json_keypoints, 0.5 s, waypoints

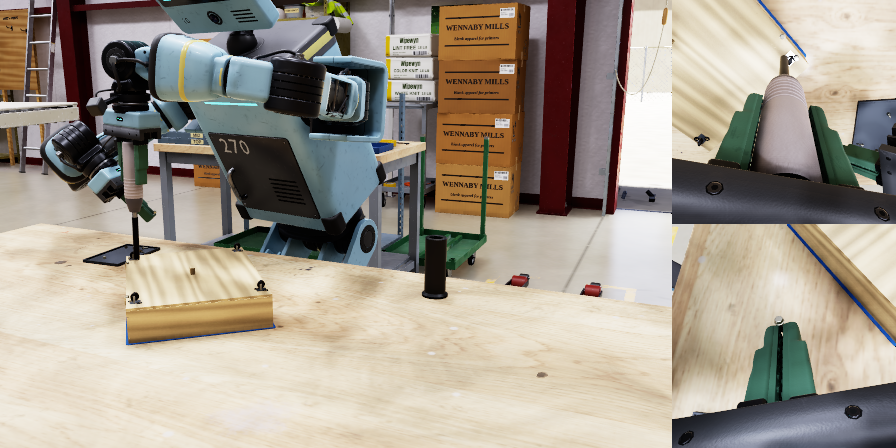R 407 -11 875, -35 61 -72, 87 50 0, 2. L 508 93 978, 1 -4 -100, -1 -100 4, 34. Base. Camera 1254 1145 1168, -77 -60 -22, -61 79 -1
{"right": {"points": [449.2, -83.8, 961.1, 397.9, -16.6, 875.3, 416.6, -5.8, 875.3]}, "left": {"points": [507.3, 97.5, 1097.7, 507.9, 65.8, 979.0, 508.5, 119.3, 976.7]}, "base": [0.0, 0.0, 0.000]}

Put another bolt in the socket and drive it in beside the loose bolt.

{"right": {"points": [449.6, -83.9, 961.3, 398.9, -16.3, 875.5, 416.2, -6.3, 875.5]}, "left": {"points": [507.6, 97.5, 1094.9, 508.3, 82.3, 975.4, 508.5, 102.9, 974.6]}}
